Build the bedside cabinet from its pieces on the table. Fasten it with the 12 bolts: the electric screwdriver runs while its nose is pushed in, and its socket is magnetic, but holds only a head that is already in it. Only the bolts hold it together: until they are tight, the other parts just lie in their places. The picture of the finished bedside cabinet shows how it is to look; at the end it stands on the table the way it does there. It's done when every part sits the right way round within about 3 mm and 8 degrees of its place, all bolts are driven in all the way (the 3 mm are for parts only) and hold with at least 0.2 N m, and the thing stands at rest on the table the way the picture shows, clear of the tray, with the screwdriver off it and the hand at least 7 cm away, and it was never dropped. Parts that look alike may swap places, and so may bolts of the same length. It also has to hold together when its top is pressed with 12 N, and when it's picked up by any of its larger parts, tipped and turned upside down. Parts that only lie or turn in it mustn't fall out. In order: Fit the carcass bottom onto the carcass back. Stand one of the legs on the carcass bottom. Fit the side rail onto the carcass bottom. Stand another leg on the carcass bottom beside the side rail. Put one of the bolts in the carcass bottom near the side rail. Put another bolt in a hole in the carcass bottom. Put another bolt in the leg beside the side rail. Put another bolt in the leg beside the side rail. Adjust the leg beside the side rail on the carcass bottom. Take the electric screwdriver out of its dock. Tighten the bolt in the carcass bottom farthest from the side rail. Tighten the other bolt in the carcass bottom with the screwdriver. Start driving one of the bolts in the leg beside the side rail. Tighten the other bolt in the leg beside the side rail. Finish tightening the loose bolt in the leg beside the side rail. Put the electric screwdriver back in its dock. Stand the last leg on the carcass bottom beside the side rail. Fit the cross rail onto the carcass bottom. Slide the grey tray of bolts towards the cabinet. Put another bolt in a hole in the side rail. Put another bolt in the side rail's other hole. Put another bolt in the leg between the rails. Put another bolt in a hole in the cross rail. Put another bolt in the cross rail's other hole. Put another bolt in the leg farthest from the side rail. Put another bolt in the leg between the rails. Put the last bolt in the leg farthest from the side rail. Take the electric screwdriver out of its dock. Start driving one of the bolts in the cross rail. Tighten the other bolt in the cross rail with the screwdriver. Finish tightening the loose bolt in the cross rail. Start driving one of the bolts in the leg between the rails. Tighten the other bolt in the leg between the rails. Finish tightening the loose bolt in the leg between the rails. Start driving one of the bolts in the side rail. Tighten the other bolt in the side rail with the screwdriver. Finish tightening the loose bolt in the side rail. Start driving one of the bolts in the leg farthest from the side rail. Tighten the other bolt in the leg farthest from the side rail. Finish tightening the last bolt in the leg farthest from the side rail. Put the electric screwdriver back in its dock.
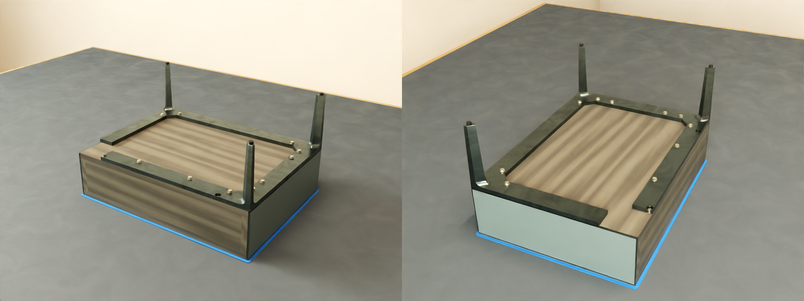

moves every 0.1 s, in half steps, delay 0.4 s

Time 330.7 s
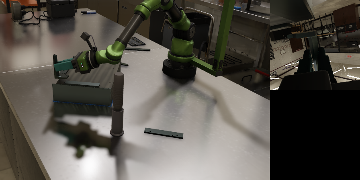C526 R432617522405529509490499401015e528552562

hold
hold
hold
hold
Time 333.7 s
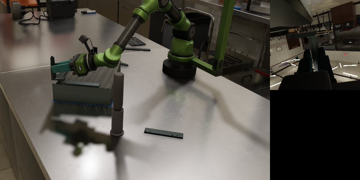C526 R430618521404527508491501400015e527554561

R502504502
R502504502
R500504502
R500504500
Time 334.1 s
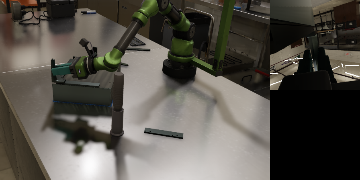C526 R431620521404525512488502401015e526556559

hold
R500502500
hold
hold
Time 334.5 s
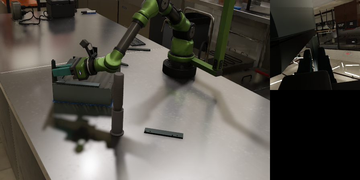C526 R431621522404525512488502401015e526557558

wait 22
R500500500500500500514
R500500500500500500509
hold
hold
hold
hold
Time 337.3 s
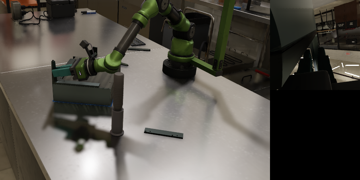C526 R431622522404525512488503401015e526557558

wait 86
R502500500
R506498499
R514492498
R525486496
R534480491498500500500
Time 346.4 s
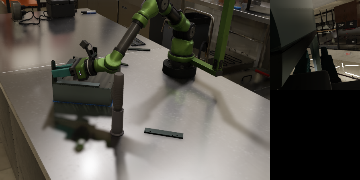C526 R431622522404525512488503401024e526557558

R539474484494500501500
R543466474487500504500
R543460460481500507500
R537454449474500508500
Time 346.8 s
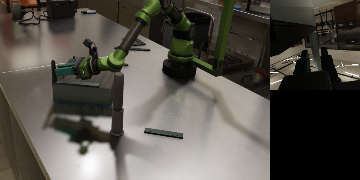C526 R435619521404525512488502401024e528555559

R530452442470500509500
R527450435466500511500
R529452436464500508500
R532456438464498508500e511502494
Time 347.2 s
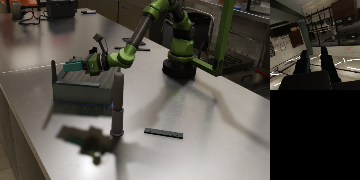C526 R444612514403523509489491401024e534550559

R534456443465500506500
R535460447465500504500
R535462449465500504500
R533464449465500504500
